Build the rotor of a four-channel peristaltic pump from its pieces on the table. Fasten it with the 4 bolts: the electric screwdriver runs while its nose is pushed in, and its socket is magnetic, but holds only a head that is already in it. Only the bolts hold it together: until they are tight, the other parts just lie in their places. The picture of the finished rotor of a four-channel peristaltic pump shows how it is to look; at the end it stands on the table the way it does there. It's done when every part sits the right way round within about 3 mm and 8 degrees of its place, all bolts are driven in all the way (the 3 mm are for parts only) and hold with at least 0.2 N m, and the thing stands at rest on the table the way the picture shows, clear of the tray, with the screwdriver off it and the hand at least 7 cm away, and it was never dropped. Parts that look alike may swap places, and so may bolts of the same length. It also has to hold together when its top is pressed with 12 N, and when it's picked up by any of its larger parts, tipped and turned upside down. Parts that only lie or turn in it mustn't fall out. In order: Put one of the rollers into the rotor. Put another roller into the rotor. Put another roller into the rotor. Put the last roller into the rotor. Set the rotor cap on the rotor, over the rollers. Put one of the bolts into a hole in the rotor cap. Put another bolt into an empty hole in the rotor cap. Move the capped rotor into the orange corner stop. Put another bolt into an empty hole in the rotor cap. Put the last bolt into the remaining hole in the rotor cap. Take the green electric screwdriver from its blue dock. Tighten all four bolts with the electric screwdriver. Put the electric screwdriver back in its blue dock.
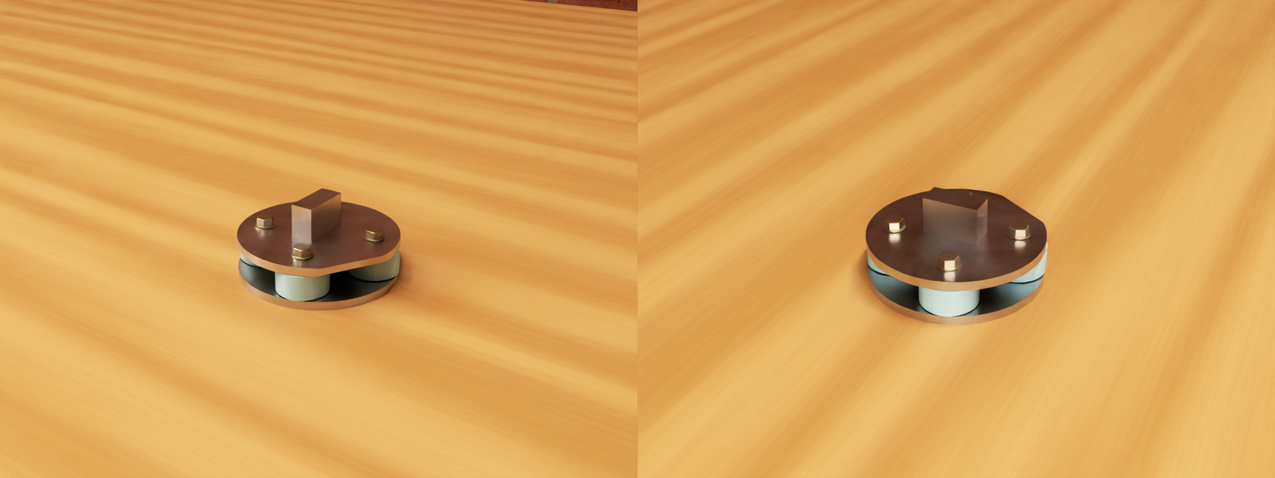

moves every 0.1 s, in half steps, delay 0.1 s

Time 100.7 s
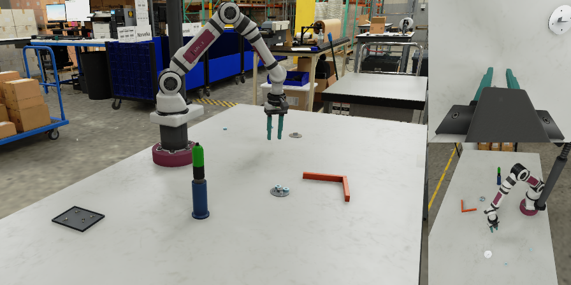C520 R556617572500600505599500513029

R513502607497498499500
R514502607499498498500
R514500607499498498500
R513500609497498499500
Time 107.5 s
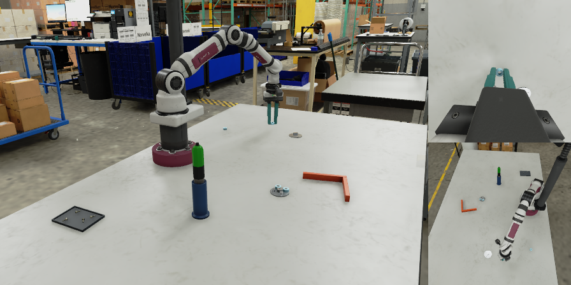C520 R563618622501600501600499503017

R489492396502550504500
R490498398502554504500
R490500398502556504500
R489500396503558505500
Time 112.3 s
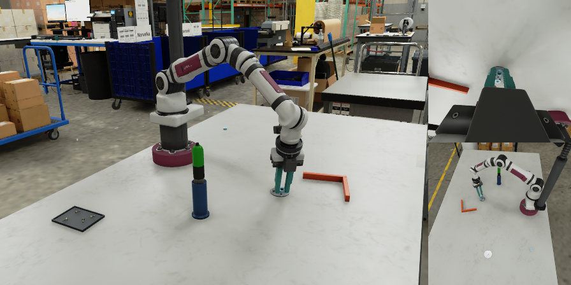C520 R543622472498595530400501491017

R501510511
hold
hold
hold
hold
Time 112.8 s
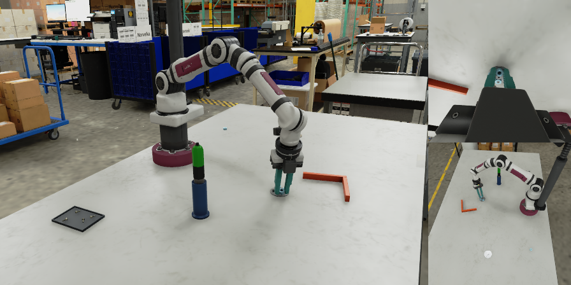C520 R544623474498595530400501491017

R501500502497498499500
R501502502493498499500
R500502500486500498500
R498500501479500497500
R498500501472500498500
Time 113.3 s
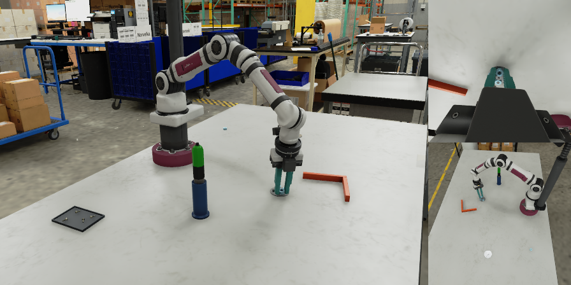C520 R544624474499597524400501490017

R501502502470500499500
R501502502475500499500
R501502502484500499500
R500504500
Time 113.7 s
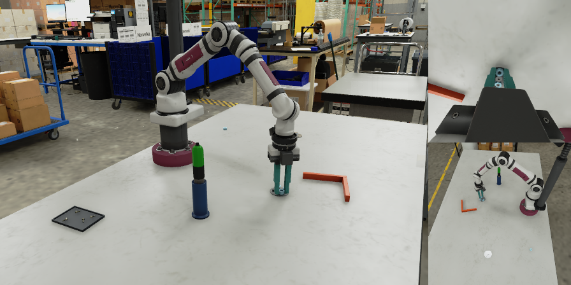C520 R544624474501600504400501490017

R500506500
hold
hold
hold
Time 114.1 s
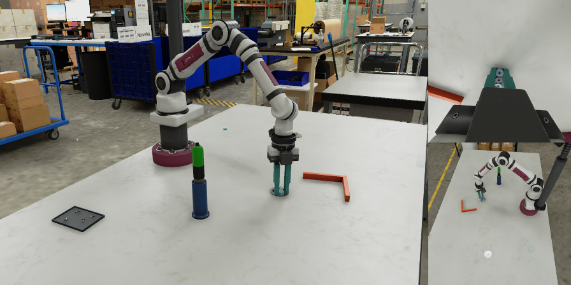C520 R544625474501600501400501490017

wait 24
R499502498498500501515
R499502498498500501505
R500500500
R499484503
R499462507
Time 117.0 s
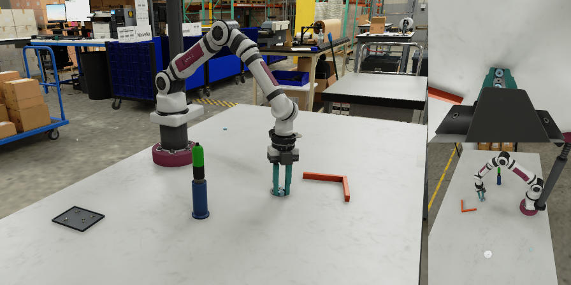C520 R544625474500600500400501490022

R496456533500494500500
R492468571500488500508
R491482596502482499500
R492490606503480501500
